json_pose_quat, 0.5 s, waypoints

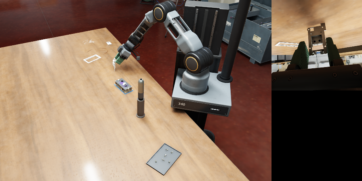R -168 -516 73, 24 -57 -78, 92 39 0, 40. Base. Camera 1202 -32 934, -76 -20 -61, -25 97 0
{"arm": {"position": [-0.168, -0.516, 0.073], "rotation": [0.276, 0.521, 0.787, -0.182], "gripper": 0.040}, "base": [0.000, 0.000, 0.000]}

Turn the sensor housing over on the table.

{"arm": {"position": [-0.187, -0.466, 0.055], "rotation": [0.256, 0.527, 0.792, -0.170], "gripper": 0.036}}
